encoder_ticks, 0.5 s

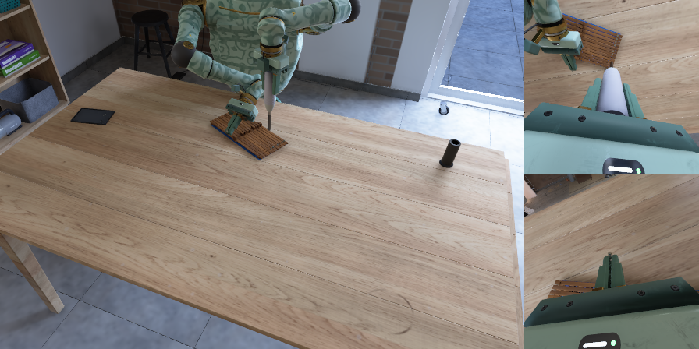R joints 100 -4 -119 102 88 -140 12, 532 -15 60, 83 -33 -45, -40 -92 -5, 2. L joints 136 25 -110 82 154 -109 52, 562 138 274, 0 0 -100, 56 83 -1, 36. Torso joints 209. Base. Camera 1688 298 948, -72 -12 -68, -17 99 1
3189,2004,694,3207,3050,458,2186,2,3597,2334,800,2985,3799,813,2643,36,209,0,0,2048

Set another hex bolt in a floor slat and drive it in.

3181,1979,648,3204,2728,652,1962,0,3596,2334,800,2984,3799,812,2643,26,209,0,0,2048
